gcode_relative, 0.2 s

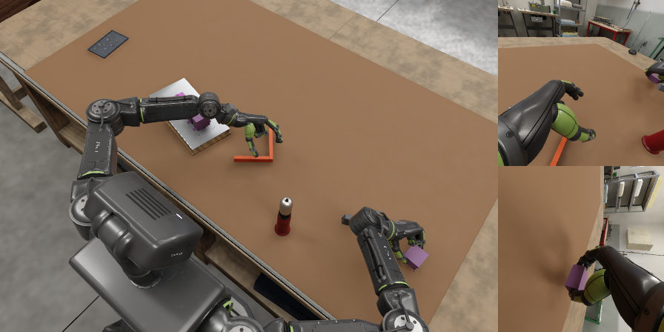R 559 -409 807, -9 -70 -71, 99 -13 0, 47, tips 16 14 124, 24 76 125, 7 76 125, -10 42 56, -22 41 51. L 552 105 874, -17 -69 -71, -97 25 -1, 75, tips 15 -2 124, 24 -92 126, 7 -92 125, -10 -40 66, -21 -39 59. Base. Camera -34 -308 1863, 42 35 -84, 63 -77 0

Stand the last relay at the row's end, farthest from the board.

T1 G91 G1 X-1.0 Y-0.1 Z37.7 A0.0 B0.0 C0.0 S32.1
T1 M100 (ring) 0.1 1.4 -0.4
T1 M100 (little) -0.5 1.1 0.0
